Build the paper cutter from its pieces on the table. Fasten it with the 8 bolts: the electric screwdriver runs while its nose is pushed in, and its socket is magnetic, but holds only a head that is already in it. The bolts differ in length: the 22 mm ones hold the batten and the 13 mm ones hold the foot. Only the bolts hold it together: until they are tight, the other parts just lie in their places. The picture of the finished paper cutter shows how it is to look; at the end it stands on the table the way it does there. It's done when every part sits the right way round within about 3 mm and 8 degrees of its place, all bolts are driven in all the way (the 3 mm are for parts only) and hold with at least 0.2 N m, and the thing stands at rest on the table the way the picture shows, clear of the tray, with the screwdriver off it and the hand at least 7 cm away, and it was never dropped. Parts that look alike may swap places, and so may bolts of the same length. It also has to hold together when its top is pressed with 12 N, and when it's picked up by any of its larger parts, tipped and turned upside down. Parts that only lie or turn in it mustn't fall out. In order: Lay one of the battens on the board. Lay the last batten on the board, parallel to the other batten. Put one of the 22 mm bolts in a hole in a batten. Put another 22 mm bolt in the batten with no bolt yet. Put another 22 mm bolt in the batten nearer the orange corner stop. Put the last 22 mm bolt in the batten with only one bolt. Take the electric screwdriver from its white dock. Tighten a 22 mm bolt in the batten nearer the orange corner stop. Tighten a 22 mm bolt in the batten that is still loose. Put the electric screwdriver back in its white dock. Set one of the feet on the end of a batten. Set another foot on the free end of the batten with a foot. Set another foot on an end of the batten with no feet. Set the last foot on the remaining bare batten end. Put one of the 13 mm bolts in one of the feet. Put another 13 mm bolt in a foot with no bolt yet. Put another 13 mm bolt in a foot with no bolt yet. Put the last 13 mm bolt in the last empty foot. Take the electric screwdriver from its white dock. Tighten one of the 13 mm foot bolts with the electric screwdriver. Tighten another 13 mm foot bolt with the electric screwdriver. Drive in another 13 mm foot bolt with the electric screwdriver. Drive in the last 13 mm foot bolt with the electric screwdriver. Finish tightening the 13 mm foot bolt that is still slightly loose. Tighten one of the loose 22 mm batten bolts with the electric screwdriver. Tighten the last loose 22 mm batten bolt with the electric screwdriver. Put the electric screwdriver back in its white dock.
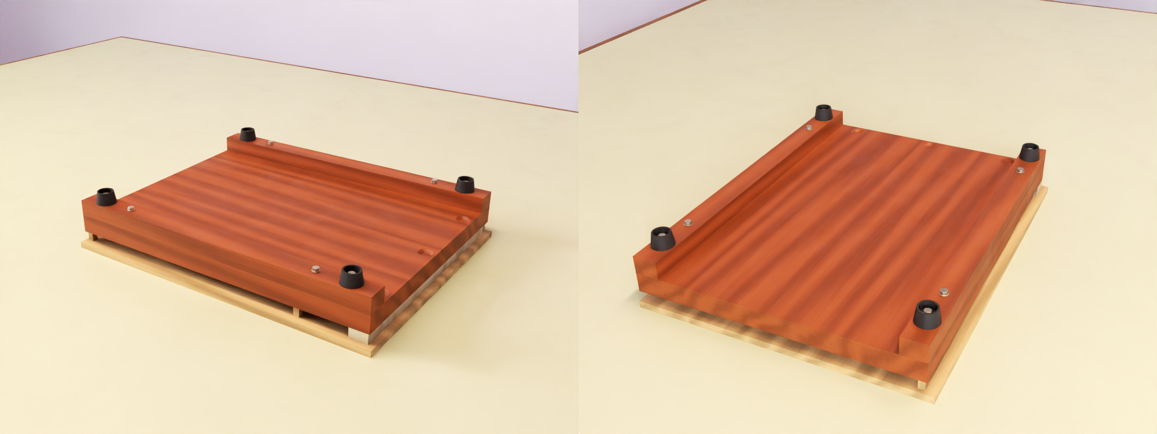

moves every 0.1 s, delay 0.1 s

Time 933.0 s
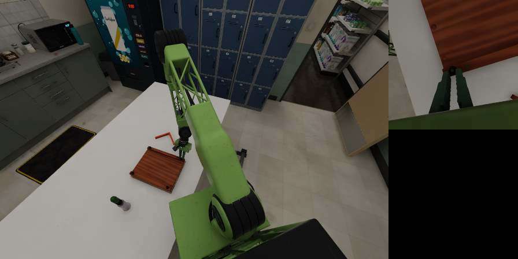C550 R477729373486593467410502544013e476557419 E481550

hold
hold
hold
hold
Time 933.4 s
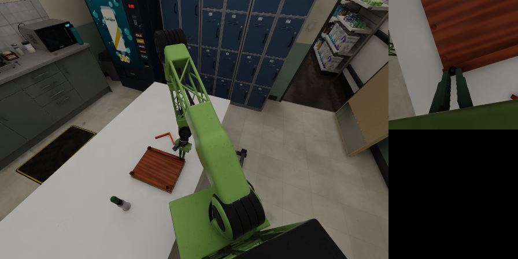C550 R477729373486593467410502544013e476557419 E481550

hold
hold
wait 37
R500498500
R500494501
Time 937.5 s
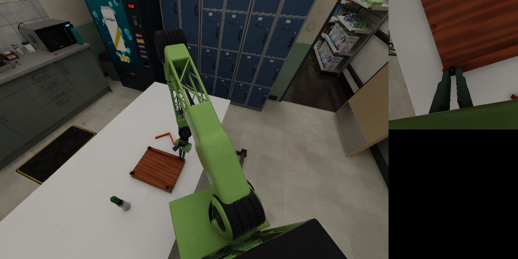C550 R478728373486593467410502544013e476557419 E481550

R499489507501498503500
R498485516502496508500
R496484529505492514500
R493485541507488519508
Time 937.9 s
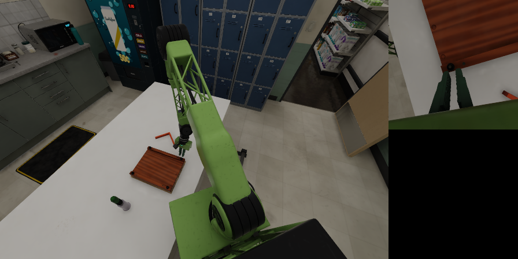C550 R477723379480593469408493539013e484550418 E481550

R491488548509486521500
R492491549510484522500
R493494550512483522500
R495496552513483522500
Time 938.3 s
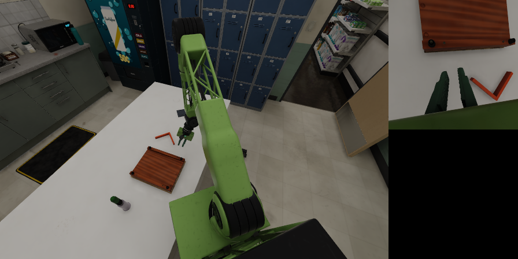C550 R473718402455586475411456510021e501548422 E481550

R495498553514482521500
R493500552515481521500
R493500551516480520500
R495501552517480519500
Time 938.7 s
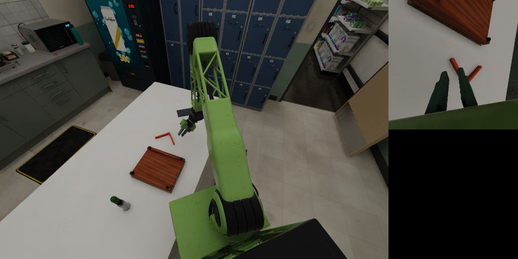C550 R471718425437574477431433473021e513556428 E481550

R495502552518480519500
R495504551518479519500
R495505550519479518500
R496505550520479517500
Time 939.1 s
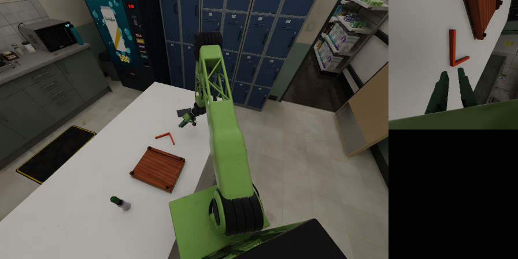C550 R469719448426562473465431436021e519568435 E481550

R497506549520479516500
R496509548520479516500
R497510546519479515500
R498509543519479514500
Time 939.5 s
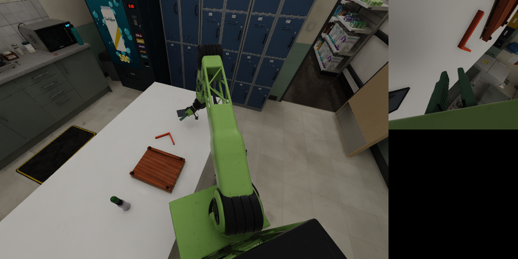C550 R468722467423554466501448415021e521584441 E481550

R499509541519480513500
R499510540518482512500
R498512538517482511500
R498514535516483510500
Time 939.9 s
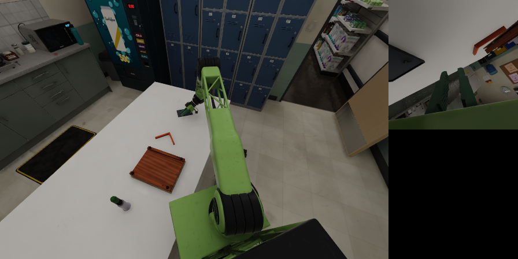C550 R468725485426551457536476410021e521602445 E481550

R498516530514489508500
R498516523511496506500
R498515514507501504500
R500514506503505502500
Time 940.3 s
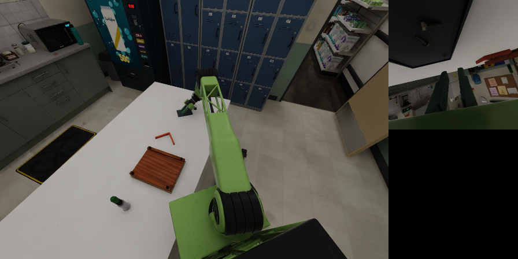C550 R468733497426551457550499413021e521615447 E481550

R501510501501505500500
R501505499501503500500
hold
hold
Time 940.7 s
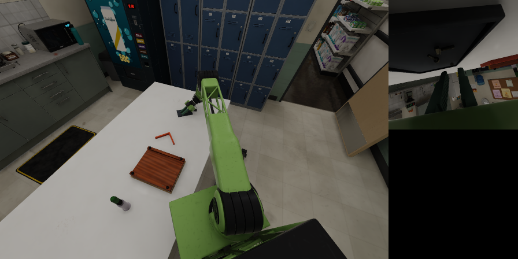C550 R468736498424552461546500411021e522615447 E481550

hold
hold
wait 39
R500501499500498500489
R501503498500493500500
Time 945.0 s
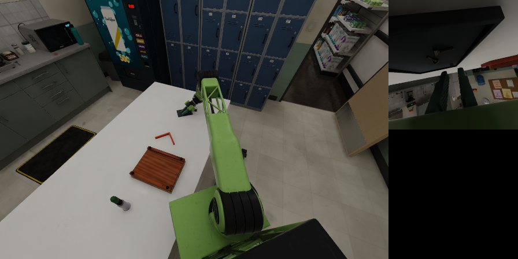C550 R468736498424552461546500411021e522616447 E481550

R501505498500489500500
R500505499500490500500
R499504499500494500500
hold
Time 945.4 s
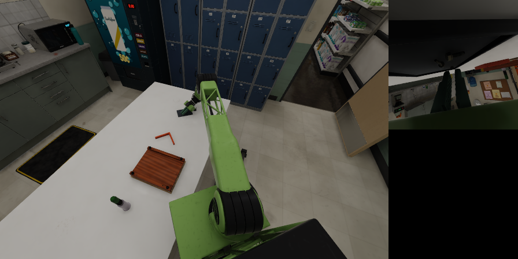C550 R468738497430552451558501418010e520623447 E481550

R499501501
hold
R500501501
hold
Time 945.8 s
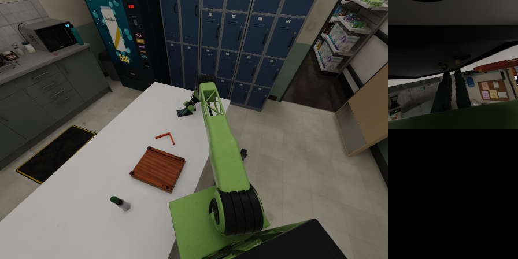C550 R468738497430552450558501419010e520623447 E481550

R500501501
R499502500
hold
R500502499
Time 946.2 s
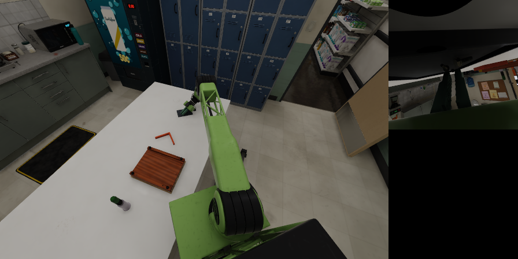C550 R468739497430552450558501419010e520624447 E481550

hold
hold
R500501500500500500490
hold
hold
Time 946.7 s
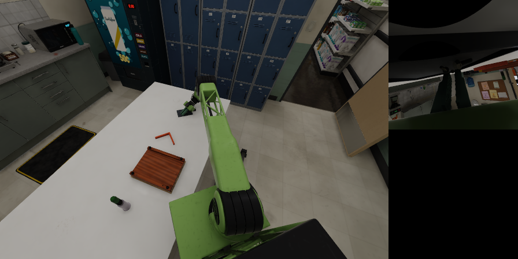C550 R468739497430552450558501419007e520624447 E481550

hold
hold
hold
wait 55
R500498500
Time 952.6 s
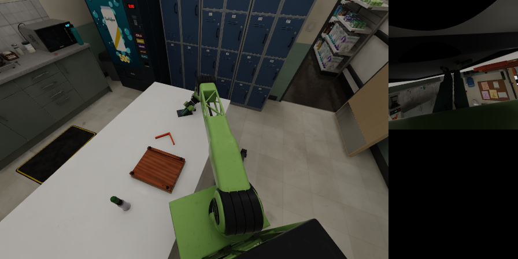C550 R468739497430552450558501419006e520624447 E481550

R501493501
R501485501
R501480501
R500482501
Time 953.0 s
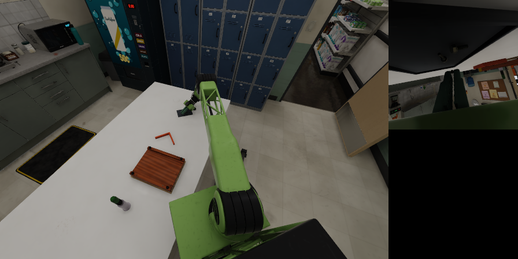C550 R468733497430552450558501419006e520619447 E481550

R500487500
R500493500
R500497500
hold
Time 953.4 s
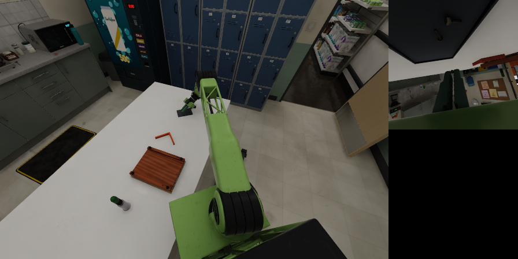C550 R468730497430552450558501419006e520616447 E481550

hold
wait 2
B497502502
B490508509
B480518518
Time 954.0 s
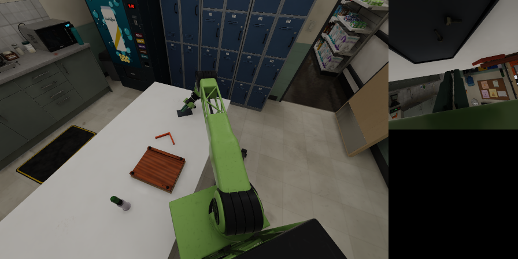C550 R468730497430551450558501419006e519616445 E481550

B470528527
B463535534
B460540538
B461541538
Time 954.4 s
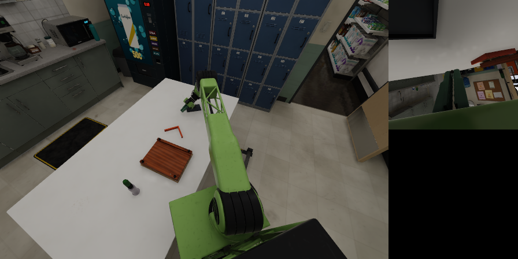C550 R468730497430552450558501419006e515616444 E481550

B465538534
B473533528
B481524521
B490513512
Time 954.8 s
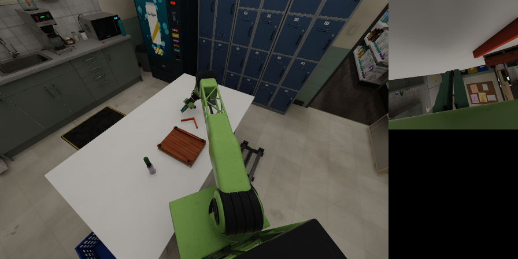C550 R469730497430552450558501419006e519616446 E481550

hold
hold
hold
hold
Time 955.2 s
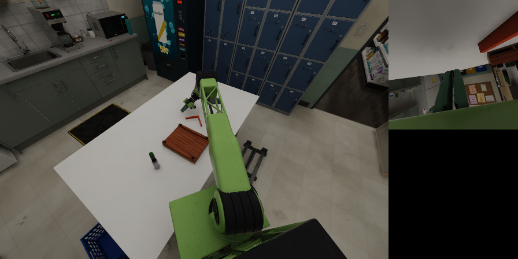C550 R468730497430552450558501419006e520616447 E481550

hold
hold
hold
hold
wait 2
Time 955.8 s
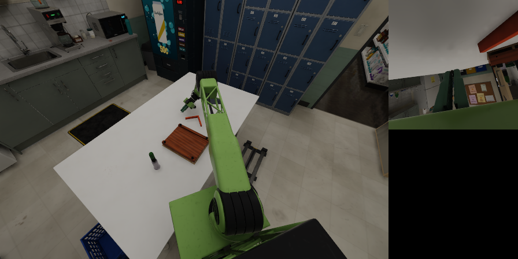C550 R468730497430552450558501419006e520616447 E481550

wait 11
R501499497500501498500
R502497493499502495500
R503495485499504490500
R505495476500506484500
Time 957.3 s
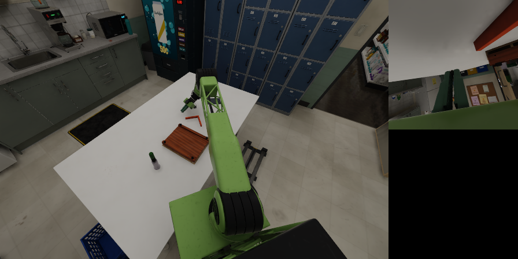C550 R469729492434559453554493416006e519608446 E481550

R507493469501507480500
R508492466502507478500
R510493464504507477500
R512492461506506477500
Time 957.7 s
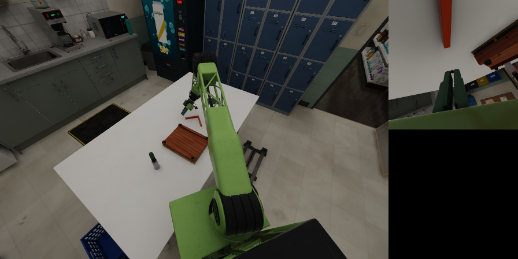C550 R473726479448577462541483410006e514581439 E481550

R513493459507506477500
R514493459509506477500
R515492459511505479500
R516491458513504481500
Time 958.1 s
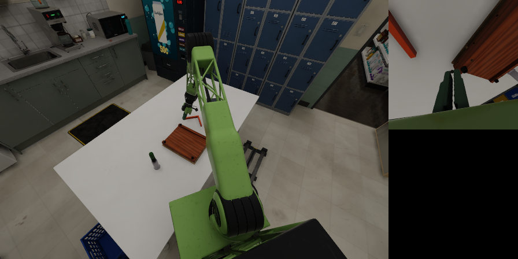C550 R479723461473594477526484405006e505558428 E481550

R515493455513502484500
R513494452512500487500
R512495451511498489500
R512495450511497490500
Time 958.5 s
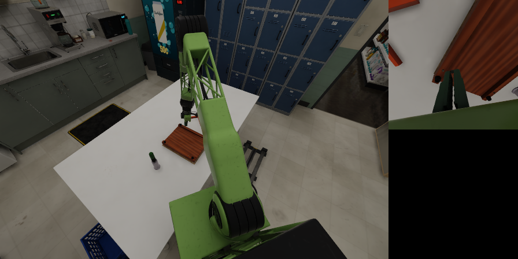C550 R485720440493600496523498403006e496544418 E481550

R512495449510496491500
R512496446509496491500
R513499444506502491500
R512501445502511491500
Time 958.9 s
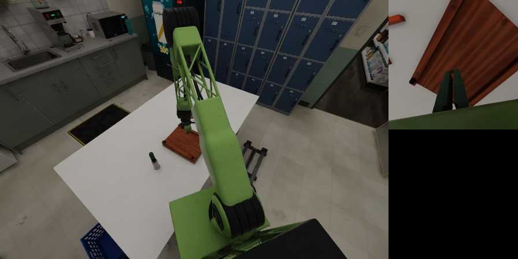C550 R490717417506599509526508404006e486539411 E481550

R512504446498519490500
R513505445496525490500
R513506444496528489500
R513506444496529488500
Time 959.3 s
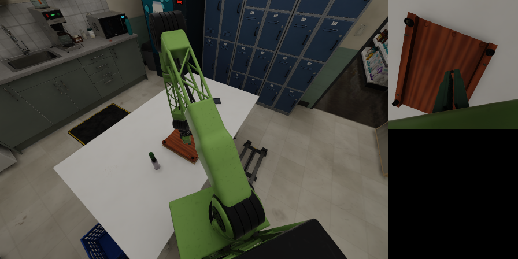C550 R496719390525597499486503401006e473543409 E481550

R510509451496525489500
R507513462497519491500
R503515476498513494500
R501514490
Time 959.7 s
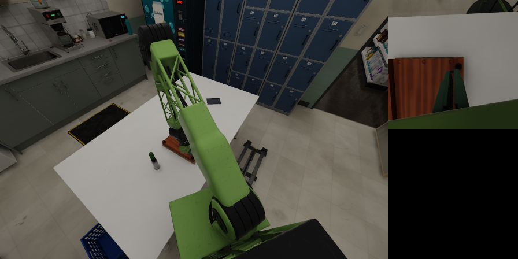C550 R499723376534593489463502407006e462553409 E481550

R500510497
R499506499
R499503500
hold
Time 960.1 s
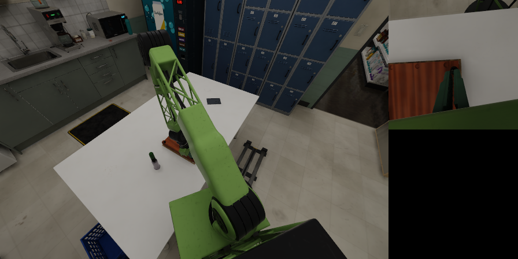C550 R498727375534593488462502407006e461557411 E481550

hold
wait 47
R500501500
hold
R499502499
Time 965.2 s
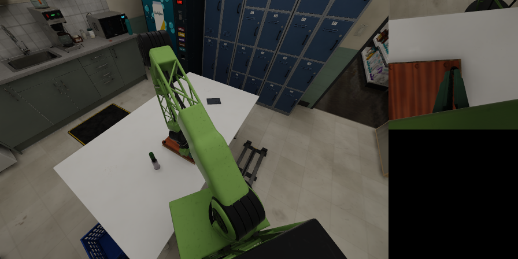C550 R498727375534593488462502407006e461557411 E481550

R499503499
R500503499
R500502500
R500502500
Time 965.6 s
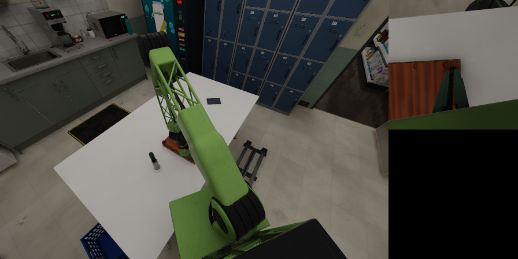C550 R498728375534593488462502407006e460558412 E481550

R500502500
hold
R500501500
hold
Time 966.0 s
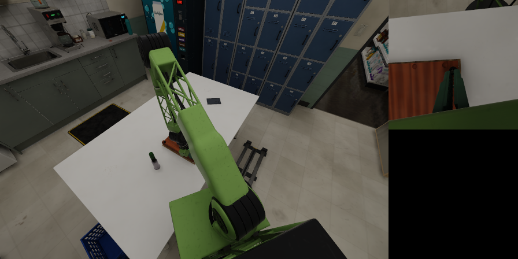C550 R498728375534593488462502407006e460559412 E481550

hold
hold
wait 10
R500499500
R500498501
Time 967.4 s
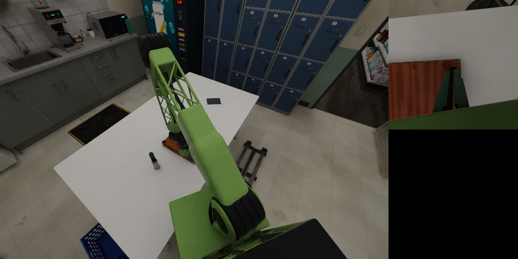C550 R498728375534593488462502407006e460559412 E481550

hold
R500500500
R499501499
R499502499
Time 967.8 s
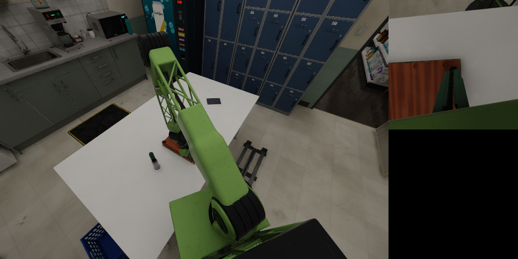C550 R498728375534593488462502407006e460558412 E481550

R500502500
hold
R500501500
R500501500
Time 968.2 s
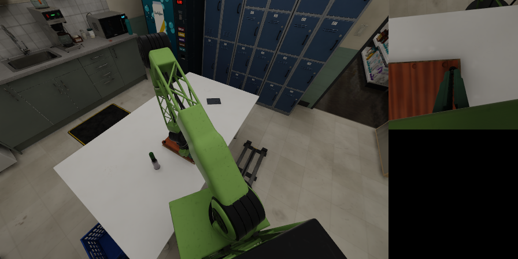C550 R498729375534593488462502407006e460559412 E481550

hold
hold
hold
hold
